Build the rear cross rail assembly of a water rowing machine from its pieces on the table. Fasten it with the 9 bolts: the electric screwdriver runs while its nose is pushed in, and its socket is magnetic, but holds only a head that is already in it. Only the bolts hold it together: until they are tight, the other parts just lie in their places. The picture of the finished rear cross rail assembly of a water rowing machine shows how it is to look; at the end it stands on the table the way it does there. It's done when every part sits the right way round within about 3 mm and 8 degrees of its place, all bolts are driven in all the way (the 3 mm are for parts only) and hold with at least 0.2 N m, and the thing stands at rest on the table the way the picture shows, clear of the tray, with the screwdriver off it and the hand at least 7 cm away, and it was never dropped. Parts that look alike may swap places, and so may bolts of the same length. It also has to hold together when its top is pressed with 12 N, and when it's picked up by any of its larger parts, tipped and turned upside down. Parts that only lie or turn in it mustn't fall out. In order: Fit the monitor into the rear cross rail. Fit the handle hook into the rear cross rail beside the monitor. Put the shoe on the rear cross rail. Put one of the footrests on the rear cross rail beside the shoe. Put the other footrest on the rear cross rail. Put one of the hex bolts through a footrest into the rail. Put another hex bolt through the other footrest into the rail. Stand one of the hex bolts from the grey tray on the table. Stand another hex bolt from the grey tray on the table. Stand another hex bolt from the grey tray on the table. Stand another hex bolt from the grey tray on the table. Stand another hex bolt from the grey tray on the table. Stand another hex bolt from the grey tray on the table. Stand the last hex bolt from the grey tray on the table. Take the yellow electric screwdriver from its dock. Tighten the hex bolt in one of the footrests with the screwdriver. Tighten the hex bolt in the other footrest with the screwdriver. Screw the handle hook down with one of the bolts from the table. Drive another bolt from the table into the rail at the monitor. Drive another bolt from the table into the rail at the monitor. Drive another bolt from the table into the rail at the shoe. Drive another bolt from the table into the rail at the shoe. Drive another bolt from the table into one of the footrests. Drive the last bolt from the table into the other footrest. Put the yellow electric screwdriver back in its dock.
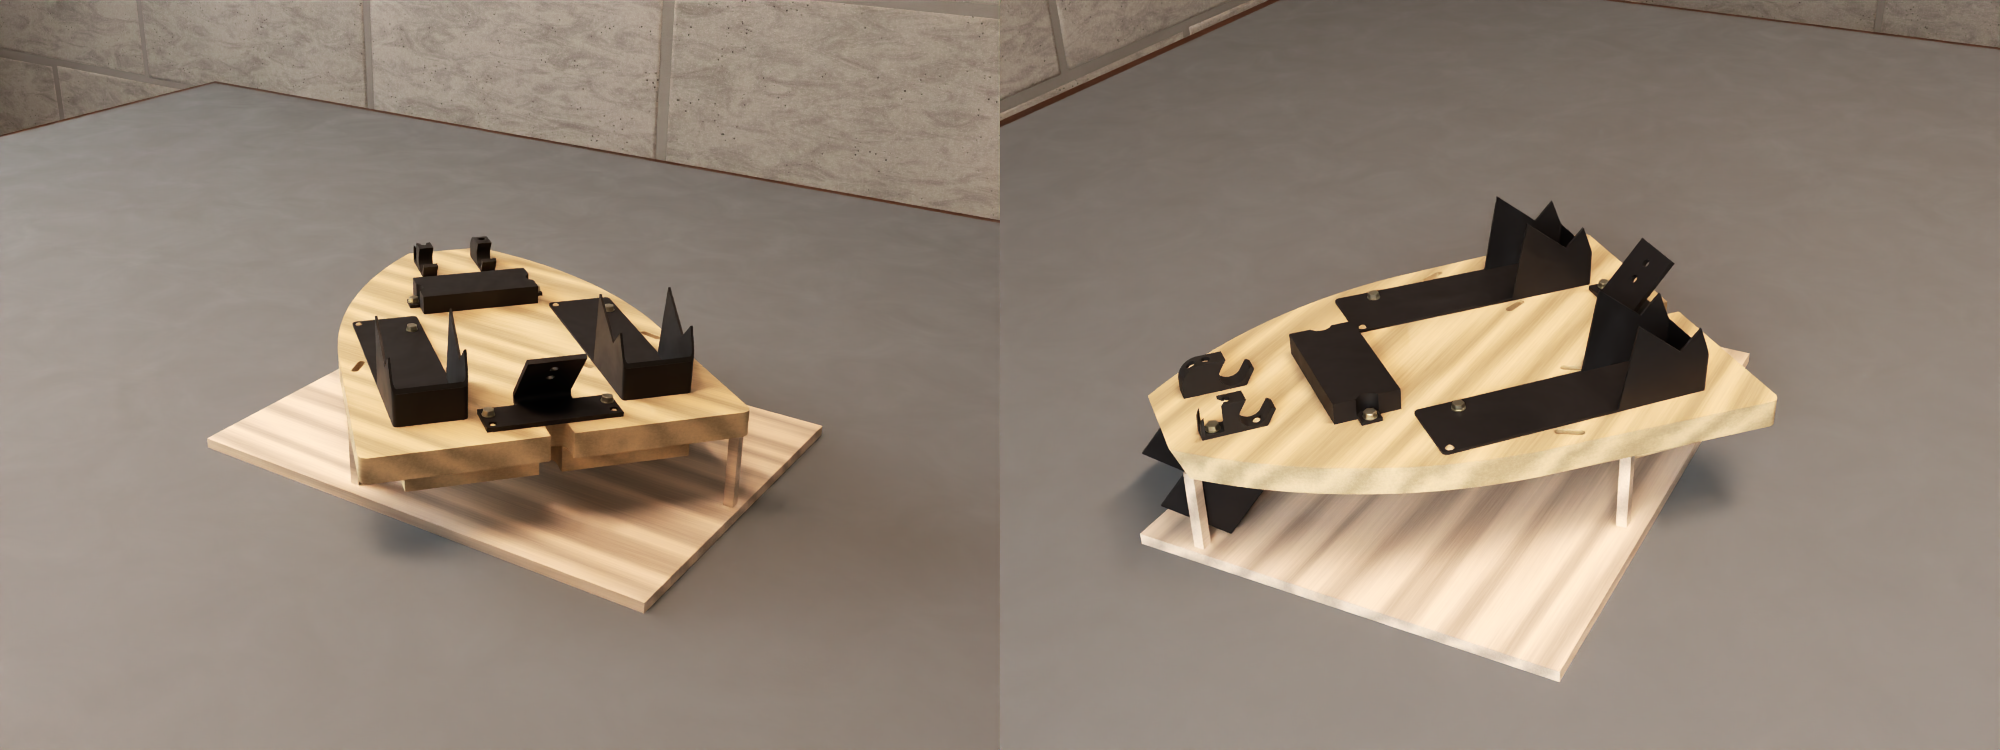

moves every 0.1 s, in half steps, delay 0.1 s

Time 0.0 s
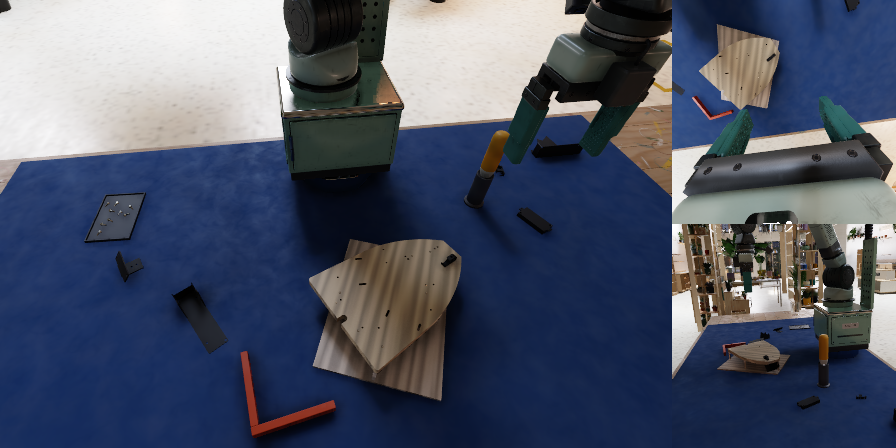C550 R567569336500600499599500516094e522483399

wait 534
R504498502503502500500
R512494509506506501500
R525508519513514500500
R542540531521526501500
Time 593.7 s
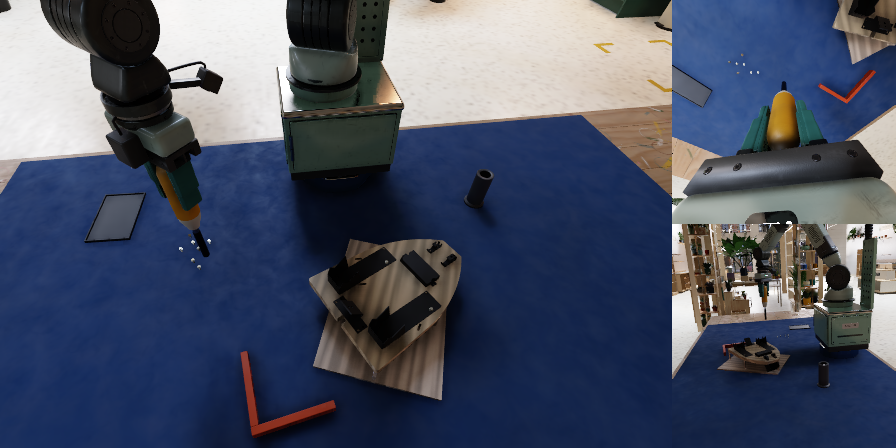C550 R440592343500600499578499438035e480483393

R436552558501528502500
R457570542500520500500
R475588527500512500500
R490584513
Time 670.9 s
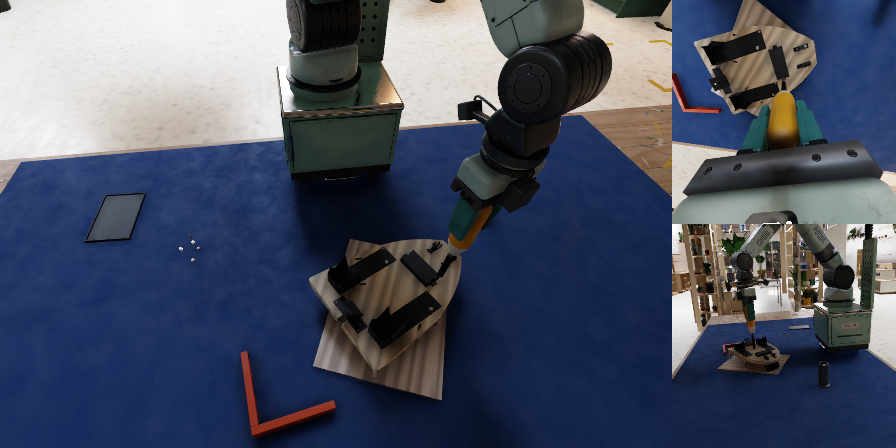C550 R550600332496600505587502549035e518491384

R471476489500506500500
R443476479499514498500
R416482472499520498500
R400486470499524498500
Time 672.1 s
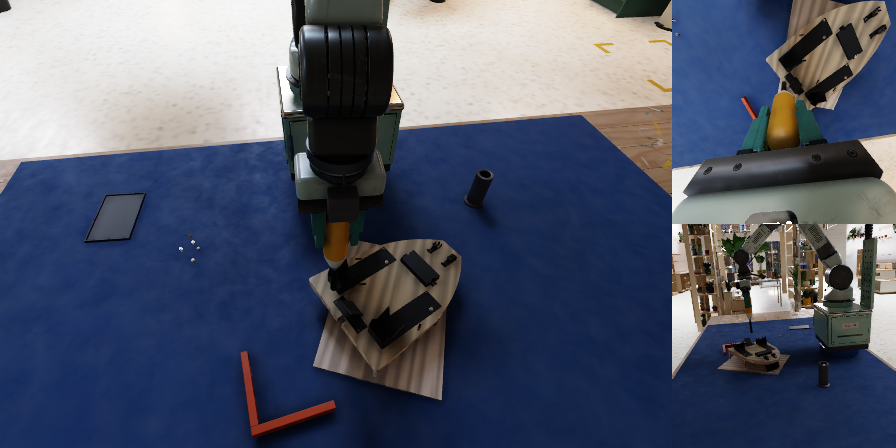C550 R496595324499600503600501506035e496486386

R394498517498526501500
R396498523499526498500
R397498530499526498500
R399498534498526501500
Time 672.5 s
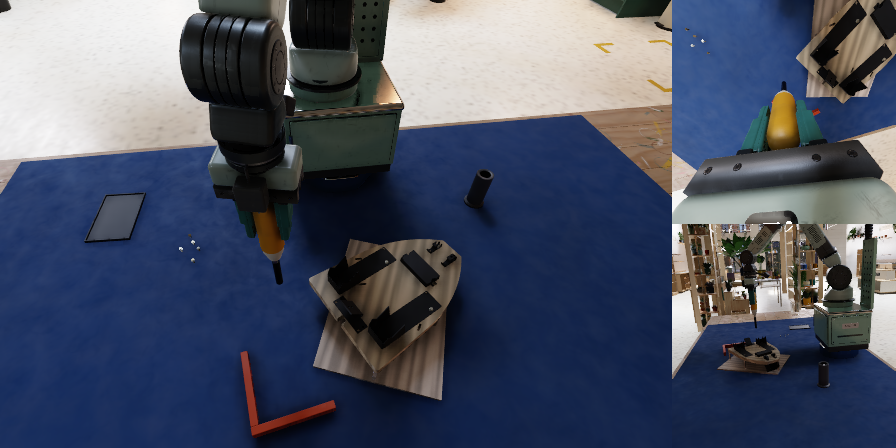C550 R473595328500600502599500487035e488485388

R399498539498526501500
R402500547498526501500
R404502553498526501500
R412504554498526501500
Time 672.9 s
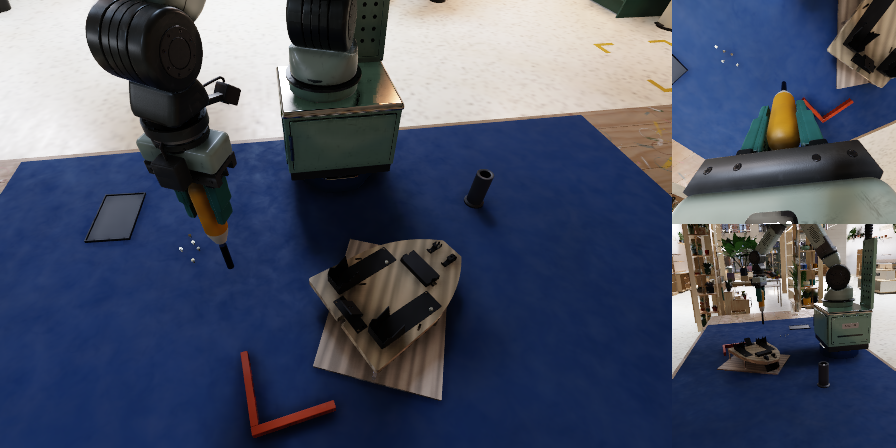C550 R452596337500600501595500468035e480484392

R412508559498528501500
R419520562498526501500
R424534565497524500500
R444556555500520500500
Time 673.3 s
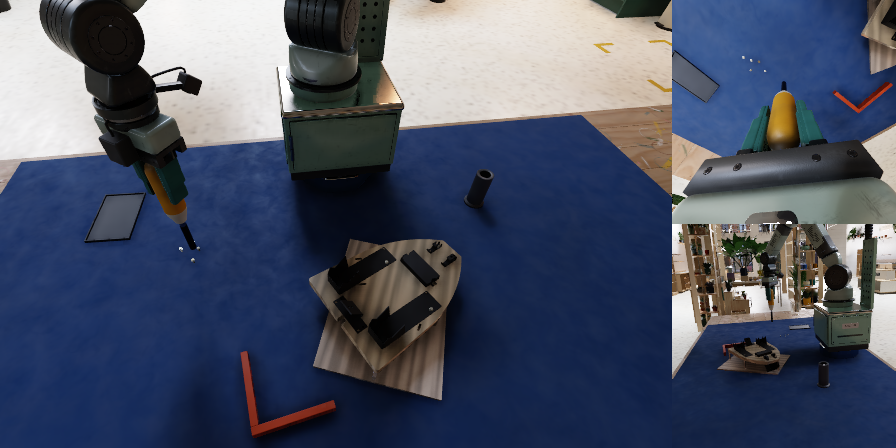C550 R431600352499600499586500449035e473484394

R461574541500514500500
R479574522500508500500
R492560509
R500532500
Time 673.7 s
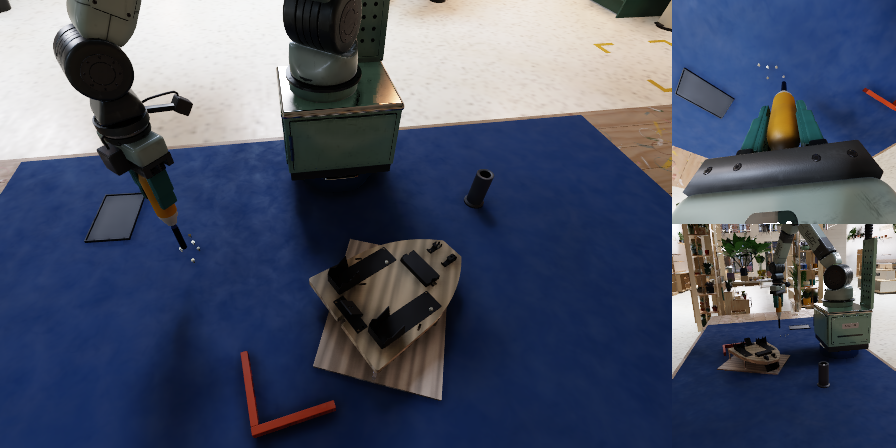C550 R426615357499600499582500442035e464491388

R502510499
hold
hold
R500498500
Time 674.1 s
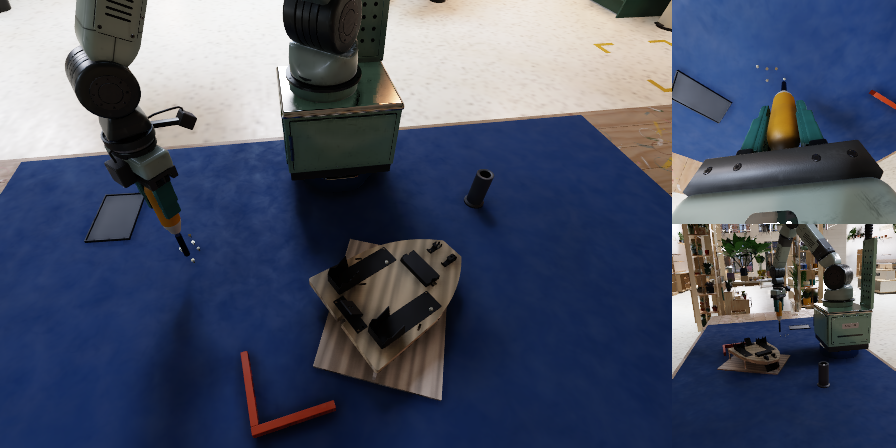C550 R426617357499600499582500442035e463491387

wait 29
R500500500
R504506499502500499500
R507514499504500499500
R506518501
R501516502
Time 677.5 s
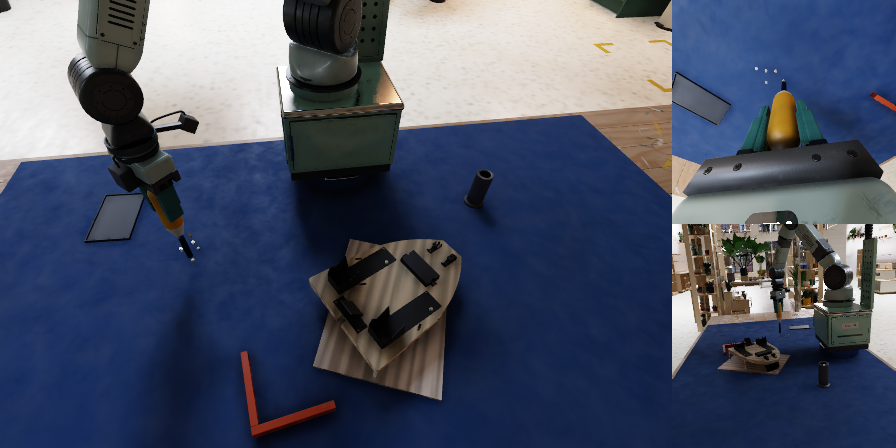C550 R427620357500600501582501442035e463493385

R500510500
R500506500
hold
hold
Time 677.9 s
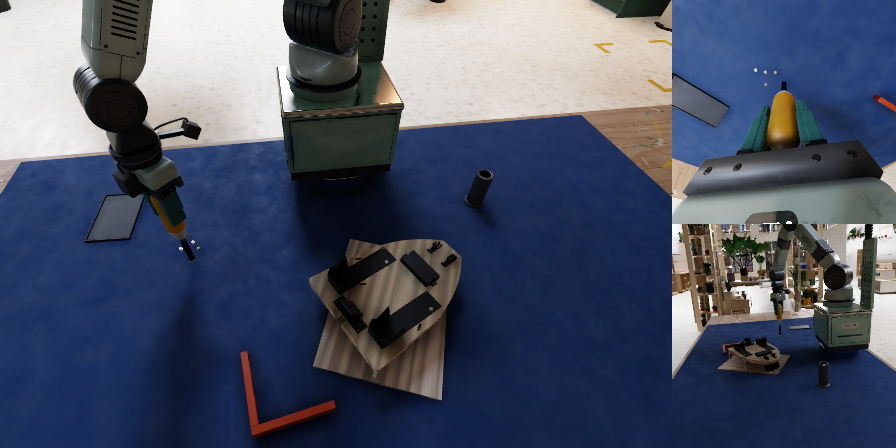C550 R427622357500600501582501442035e462494384

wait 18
R500500500
hold
R500500500
R500500500
hold
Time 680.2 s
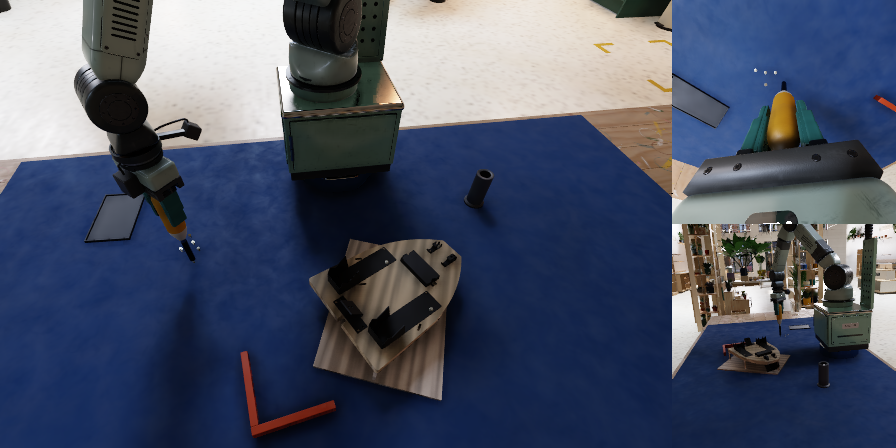C550 R427622357500600501582501443035e462495384

R500500500
R500500500
R500502500
hold
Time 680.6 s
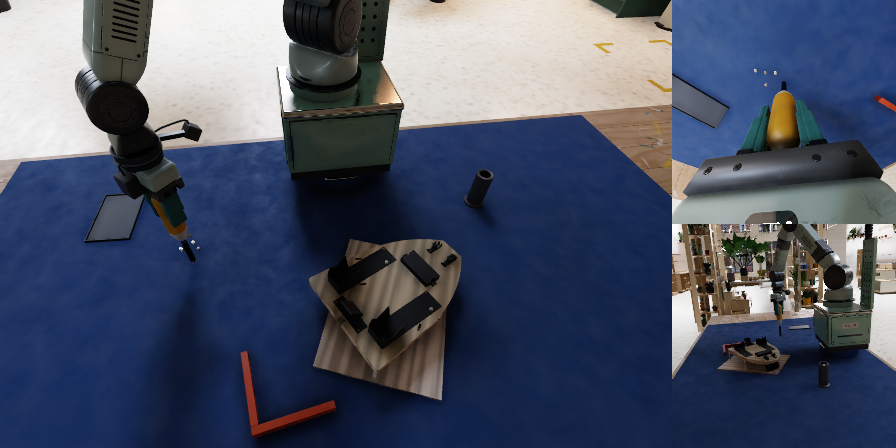C550 R427622357500600501582501443035e461495384

R500500500
hold
hold
hold
hold
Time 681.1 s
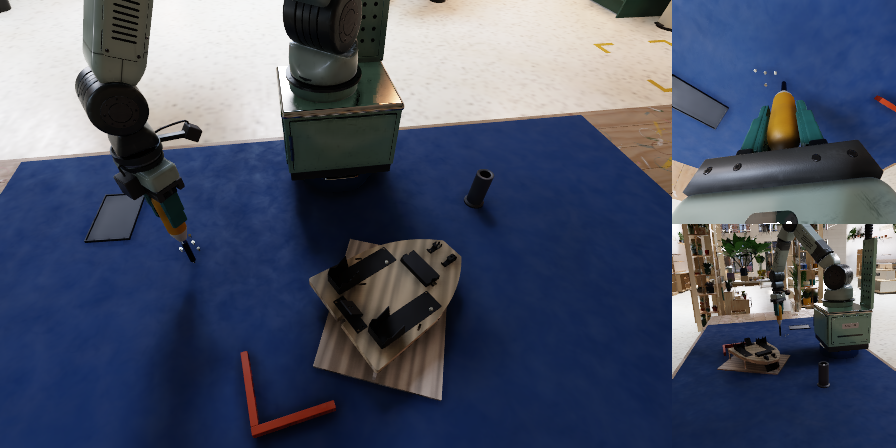C550 R427623357500600501582501442035e461495384

hold
hold
hold
hold
hold
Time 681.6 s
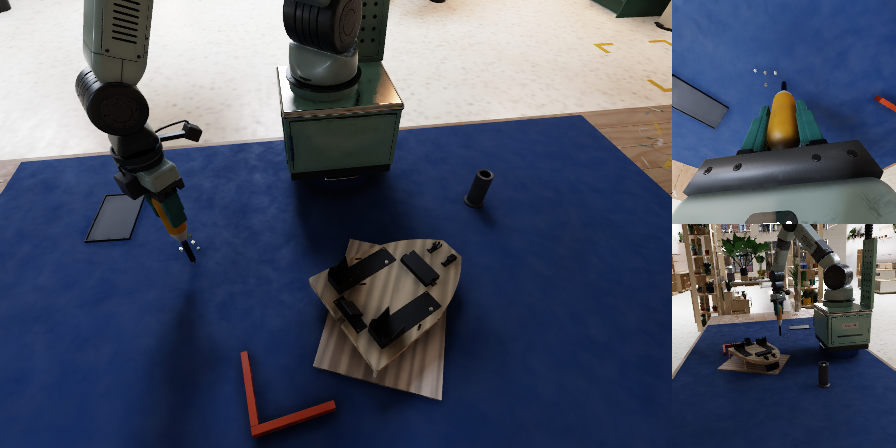C550 R427623357500600501582501443035e461495384

hold
hold
hold
hold
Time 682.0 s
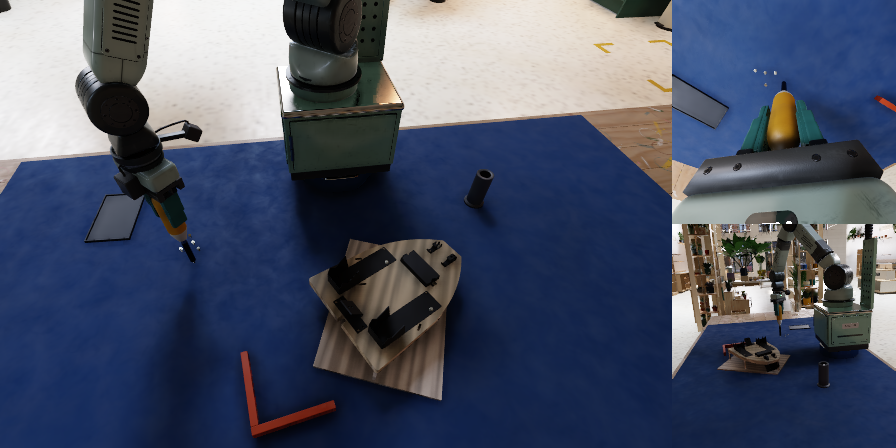C550 R427623357500600501582501442035e461495384

hold
hold
hold
hold
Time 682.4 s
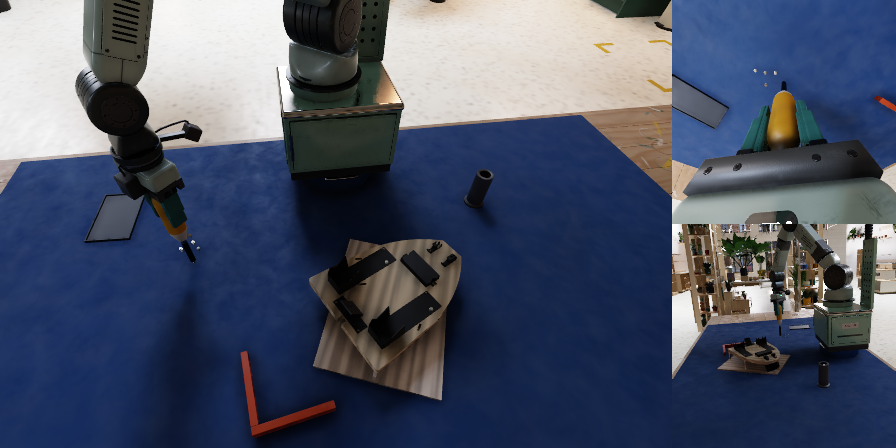C550 R427623357500600501582501443035e461495384

hold
hold
hold
hold
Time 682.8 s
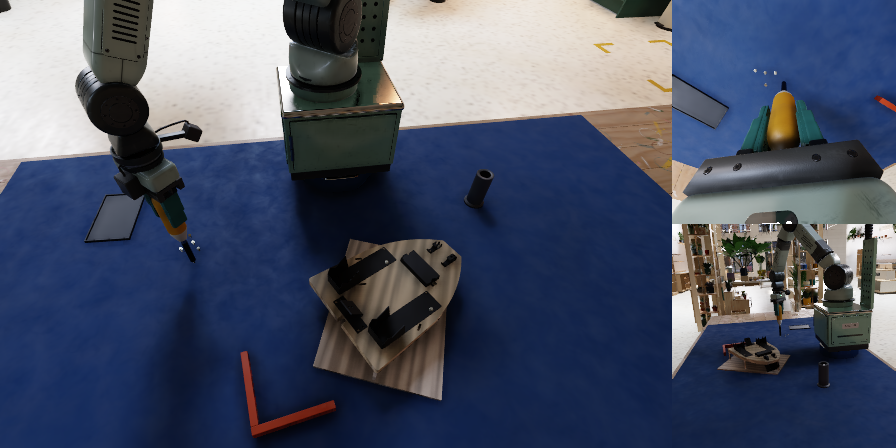C550 R427623357500600501582501443035e461495384

hold
hold
hold
R500486500
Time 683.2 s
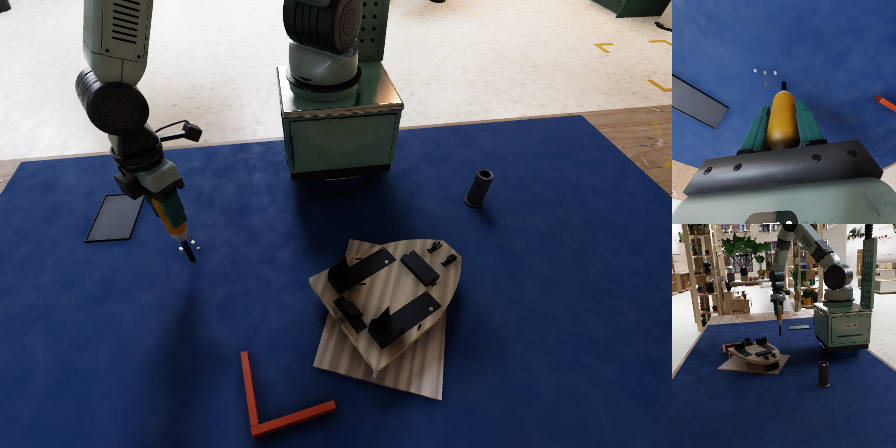C550 R427623357500600501582501442035e461495384

R500464500
R500436497
R505414496500498500500
R519404488500494500500
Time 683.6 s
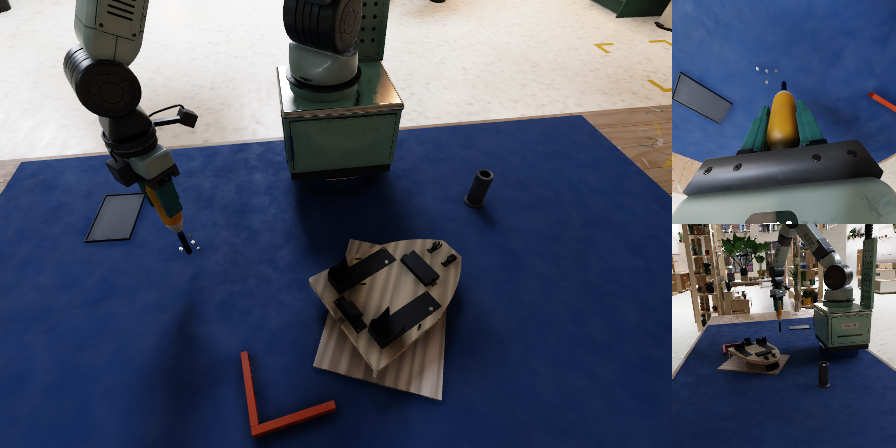C550 R427611357500600501582500443035e467489390

R533408477500490500500
R551422465498482501500
R566438458498478501500
R581458457498474501500
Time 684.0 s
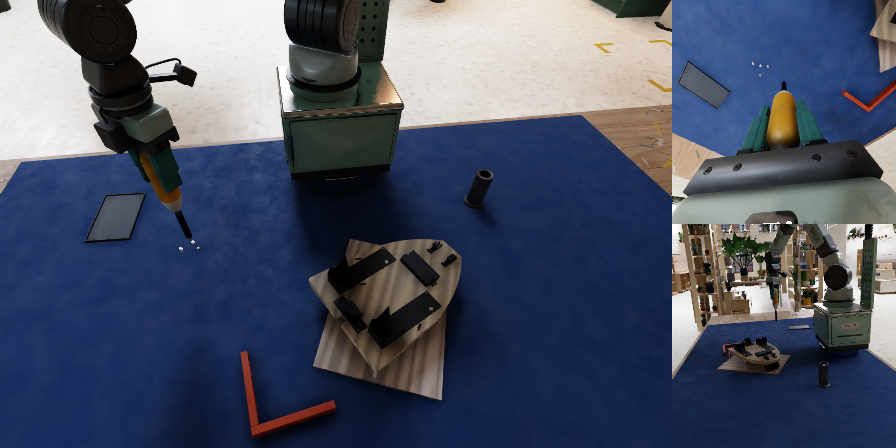C550 R440593349499600500589501455035e478482397

R589472455497472500500
R594486461499472498500
R600494465499470498500
R603496472498468501500
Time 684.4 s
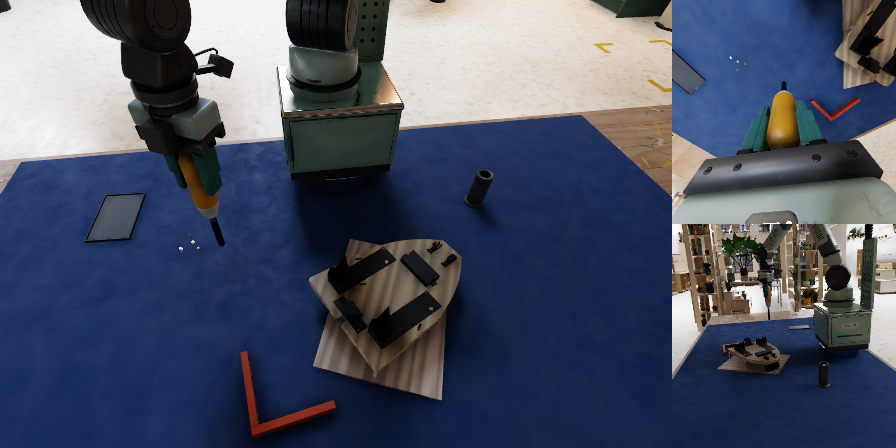C550 R458590342499600499596500472035e485479399

R602496478497470500500
R606498483499470498500
R603498488499470498500
R607498494497468500500
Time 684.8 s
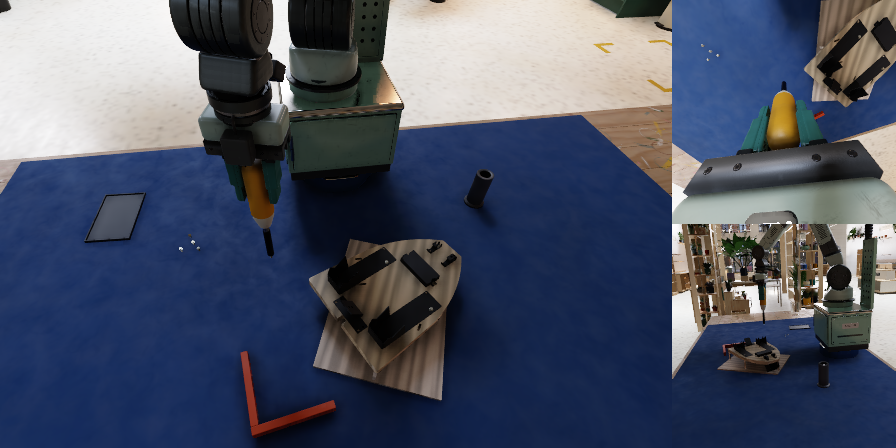C550 R483590338500600497600500498035e491478400

R602498501497470500500
R603498508499470498500
R605496514499468498500
R602498519499468498500
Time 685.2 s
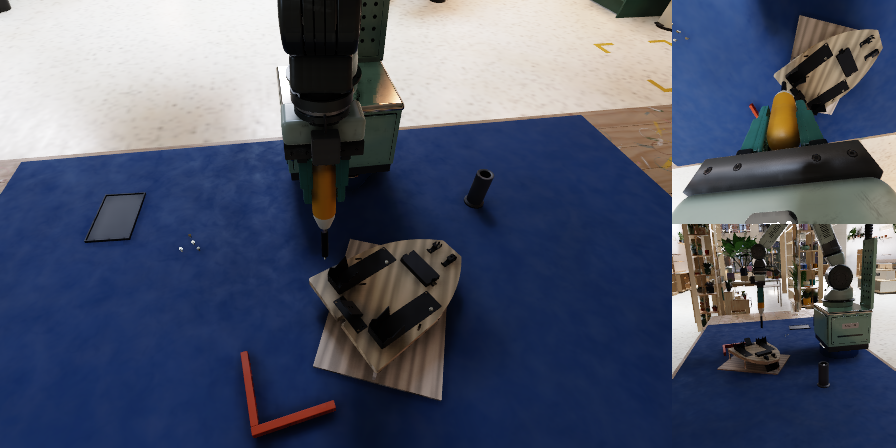C550 R502590339501600496598500518035e497477403

R603500524499468498500
R598504530499470498500
R595508537499468498500
R591522541500470500500
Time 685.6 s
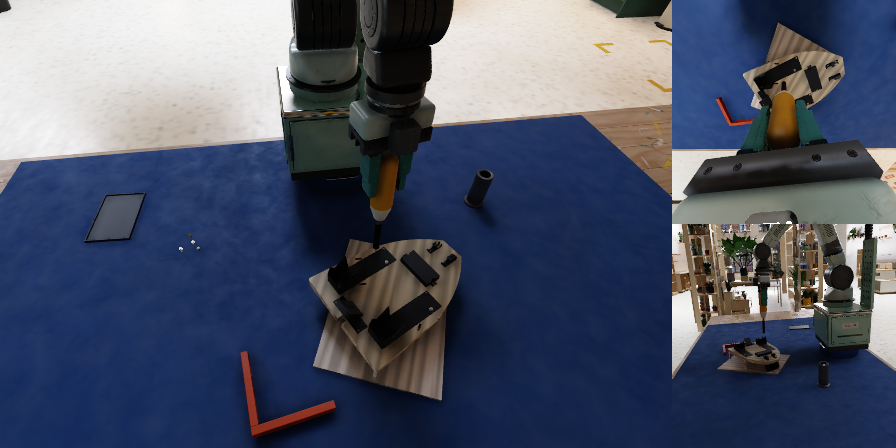C550 R524591346503600495591499540035e502477405

R579540539499472498500
R555550531499480498500
R525552516
R507538505500498500500
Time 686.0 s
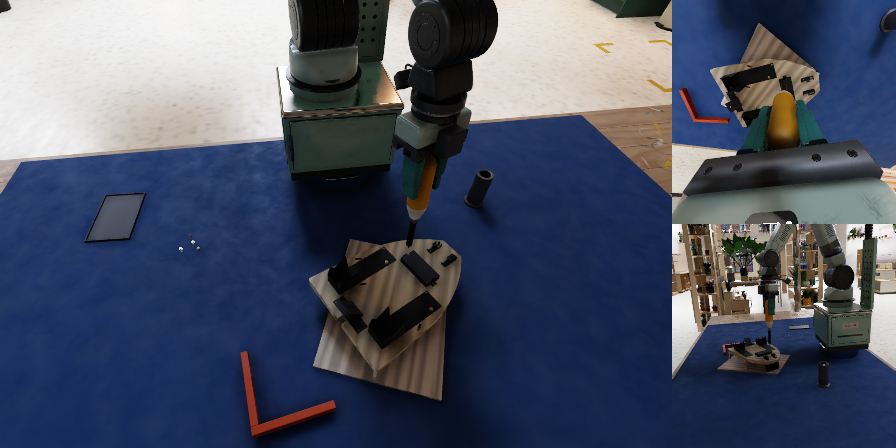C550 R536603352504600495585500553035e508480400

R500522500
R500508500
R500506500
hold
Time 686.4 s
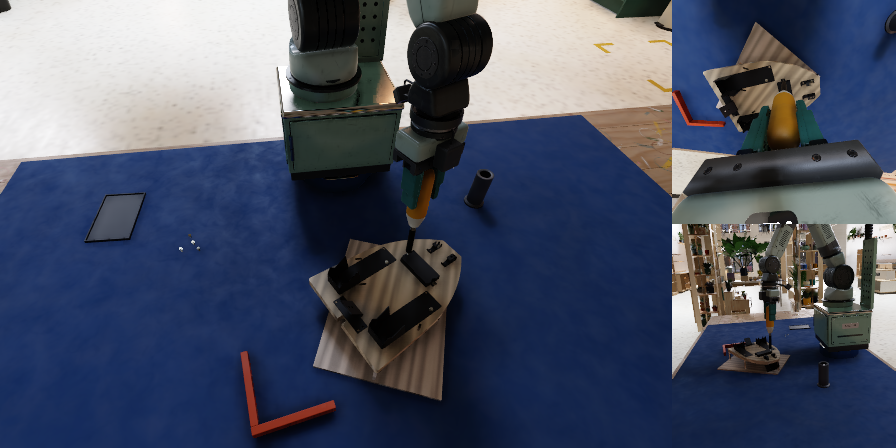C550 R536605352504600495585500553035e509481397

hold
hold
hold
hold
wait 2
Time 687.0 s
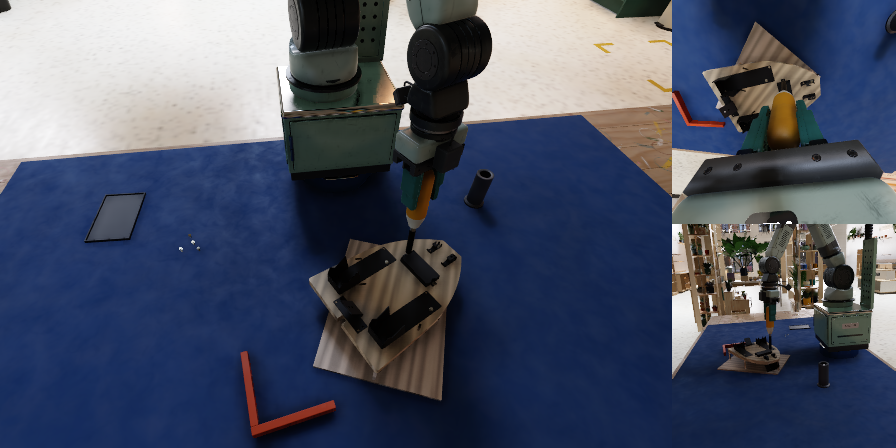C550 R536605352504600495585500553035e509481397

hold
hold
hold
hold
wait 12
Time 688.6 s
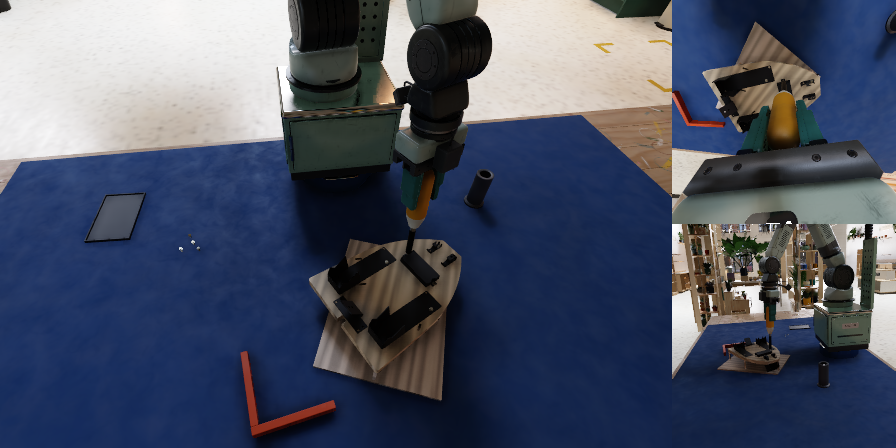C550 R536605352504600495585500553035e509481397

hold
hold
hold
hold
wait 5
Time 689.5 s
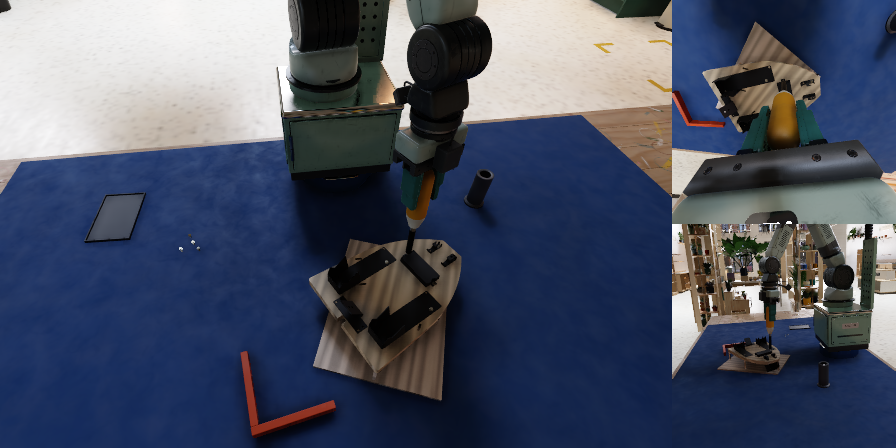C550 R536605352504600495585500553035e509481397

hold
hold
hold
hold
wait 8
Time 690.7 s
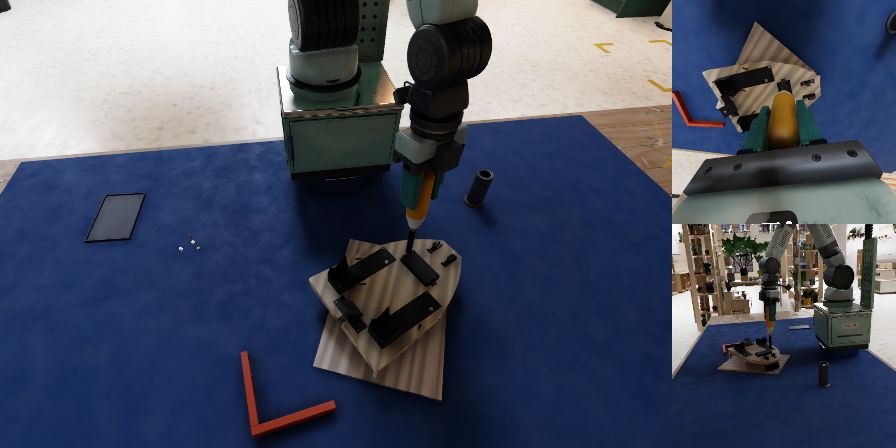C550 R536605352504600495585500553035e509481397

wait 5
R498498501
R497500502
R497504505500500503500
hold
hold
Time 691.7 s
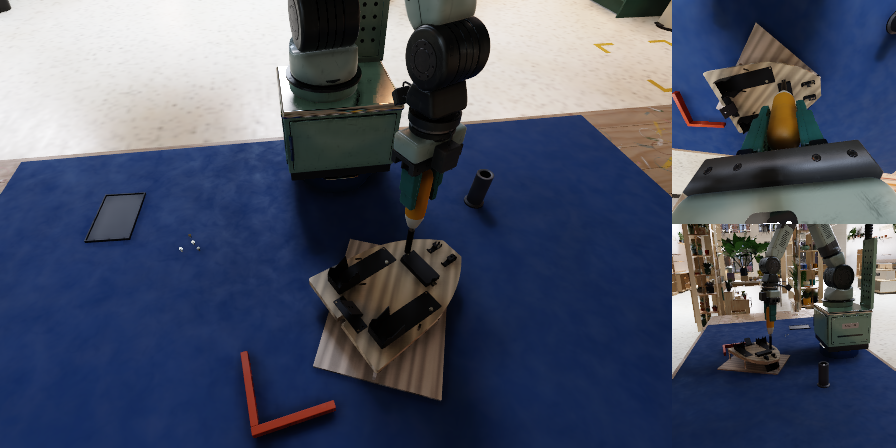C550 R536606353502600495585501553035e510481397

hold
hold
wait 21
R498498501499500498500
R497498502498500497500
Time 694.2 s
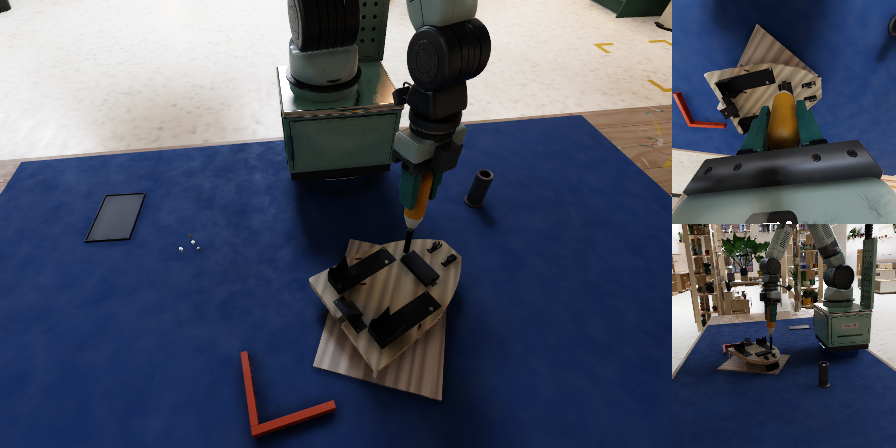C550 R535606353503600495585501553035e509481397

hold
hold
R500498500
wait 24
R500500500
R500502500
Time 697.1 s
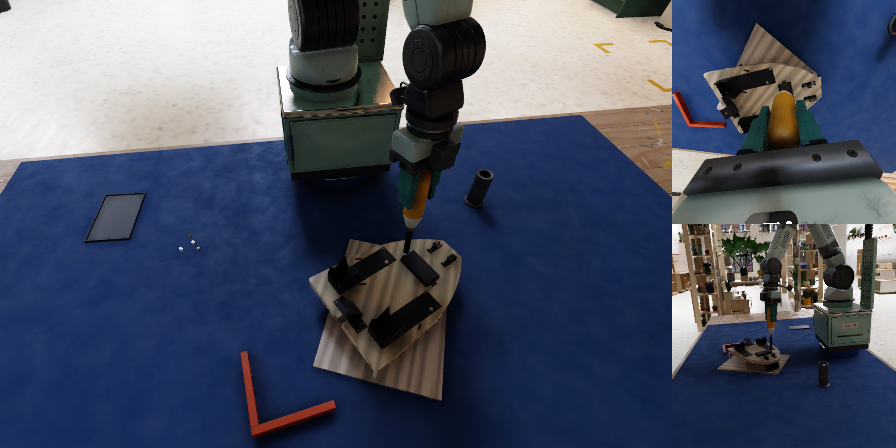C550 R535606353504600494585500553035e509481397

R500504500
R500504500
R500502500
R500502500
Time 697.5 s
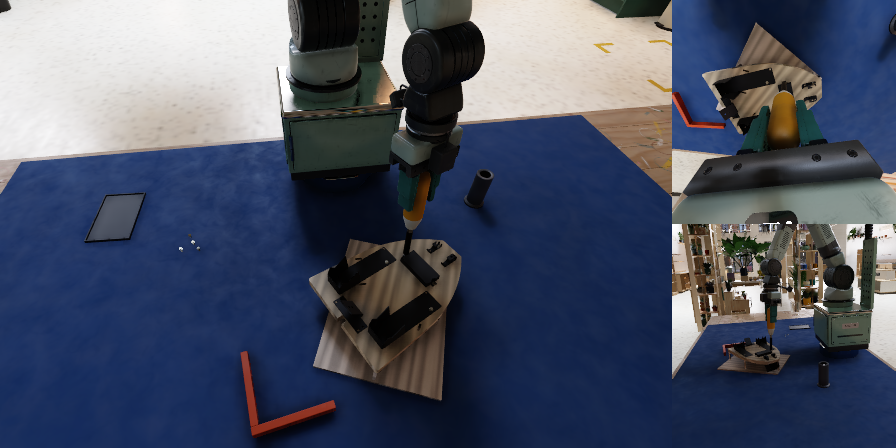C550 R535607353504600494585500553035e509481396

hold
hold
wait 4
R500502500
R500506500
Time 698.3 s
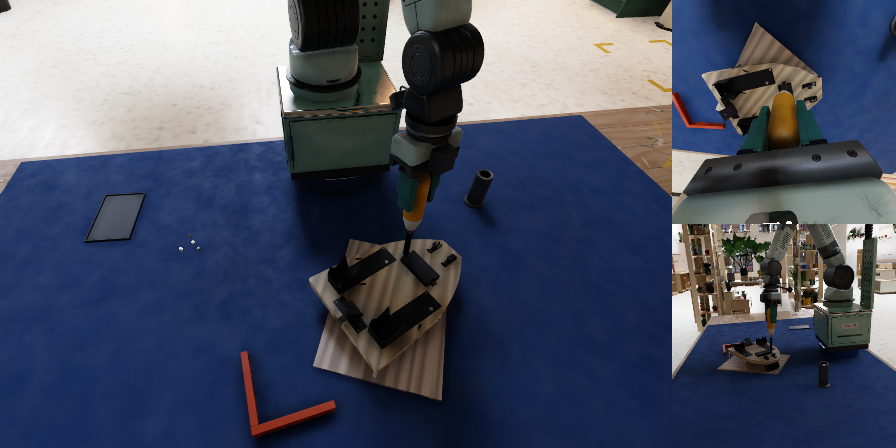C550 R535608353504600494585500553035e509481396

R498508501
R498508501
hold
hold
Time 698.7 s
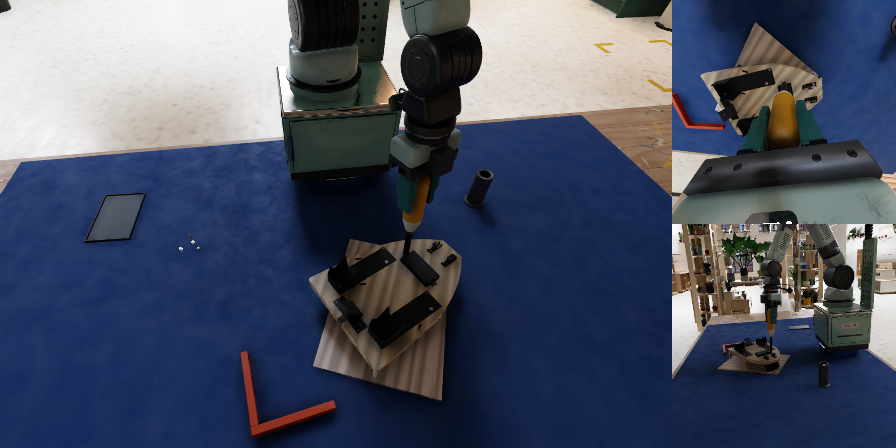C550 R535608353504600494585500553035e510482395

R500506500
hold
hold
hold
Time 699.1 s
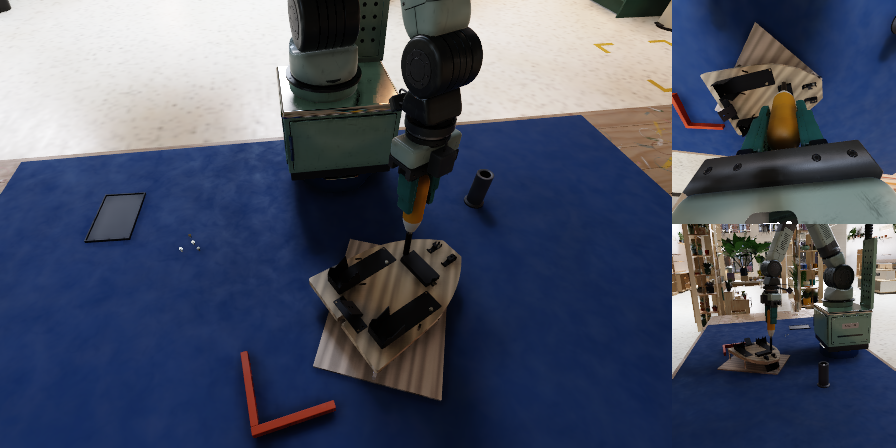C550 R535609353504600494585500553035e510482395

R498506501
hold
R498506501
hold
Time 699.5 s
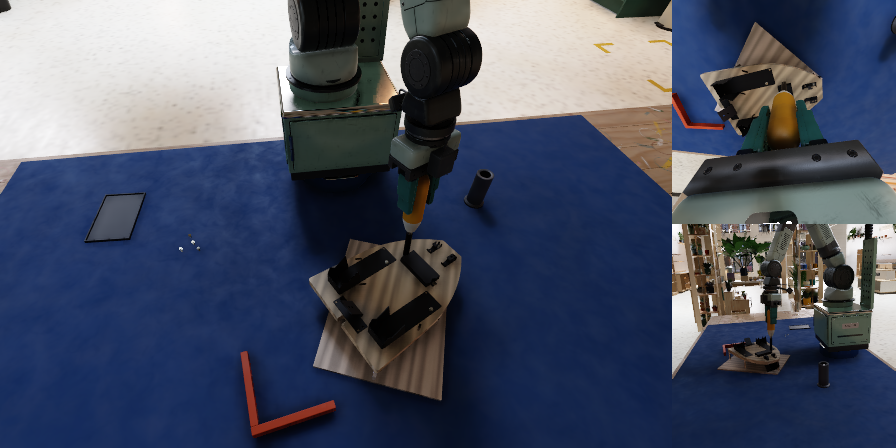C550 R535609353504600494584500553035e510482395

R498506501
hold
R498508501
hold
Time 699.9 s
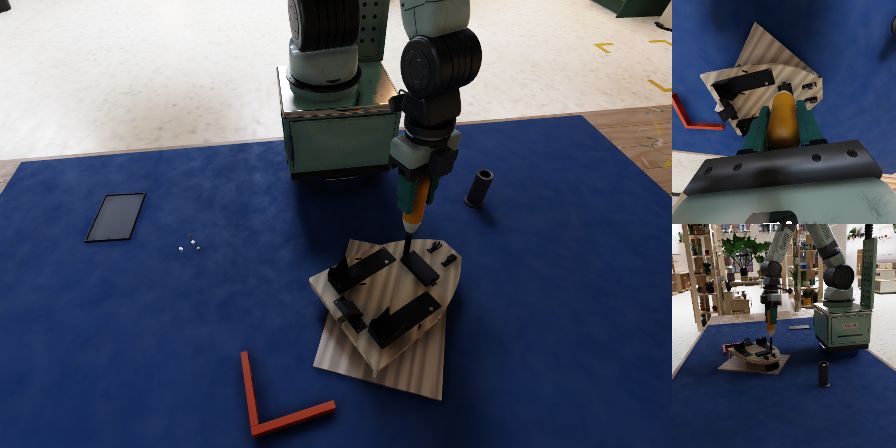C550 R535609353504600494584500554035e510482395

hold
R498504501
hold
R500506500
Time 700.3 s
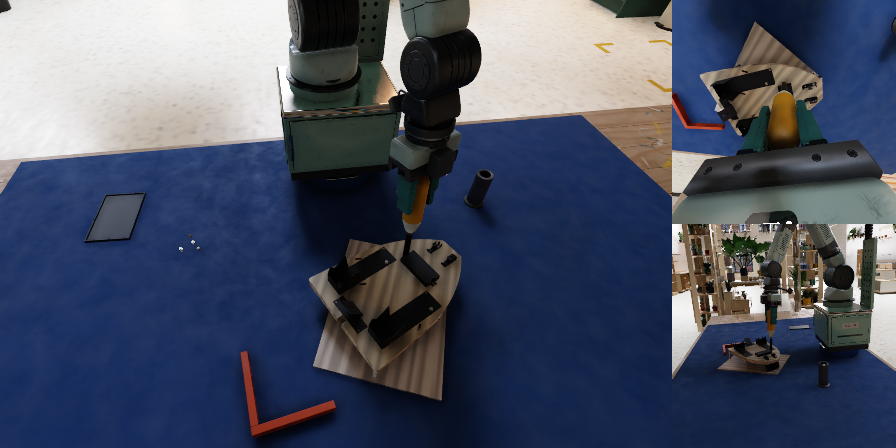C550 R535609353504600494584500554035e510482395

hold
R498506501
R498506501
hold
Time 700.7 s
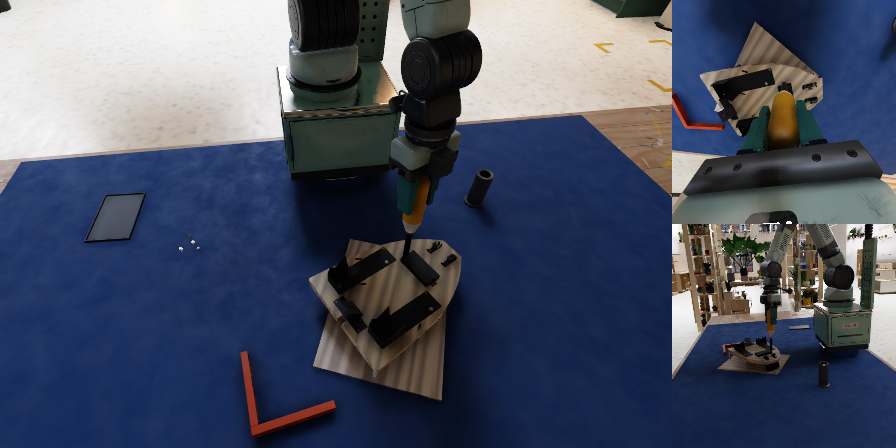C550 R535609353504600494585500553035e510482395

hold
R498508501
hold
R498506501
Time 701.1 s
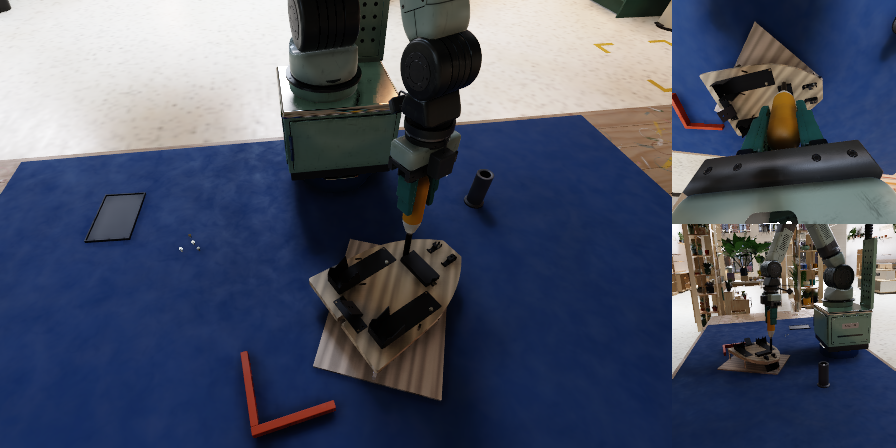C550 R535609353504600494585500553035e510482394

hold
hold
hold
hold
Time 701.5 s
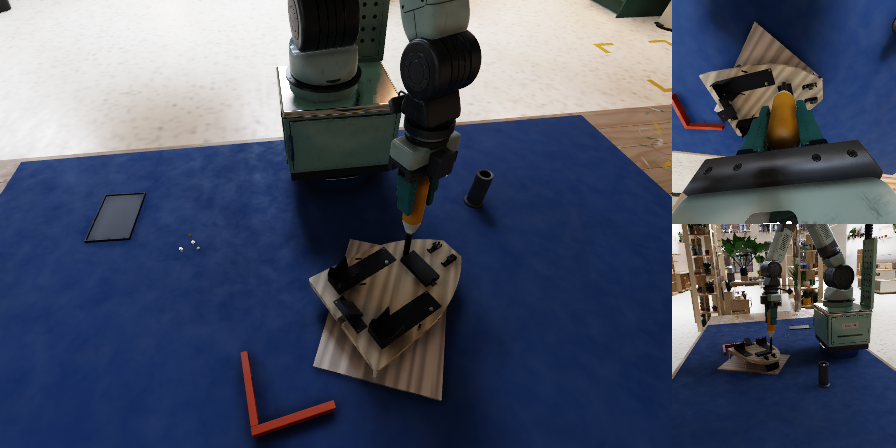C550 R535609353504600494584500553035e510482395

hold
R498508501
hold
R498506501
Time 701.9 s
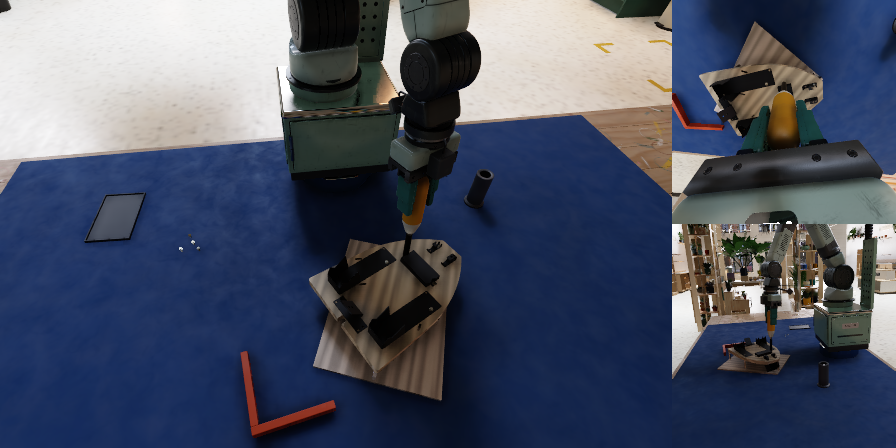C550 R535610353504600494584500553035e510482394

hold
hold
hold
hold
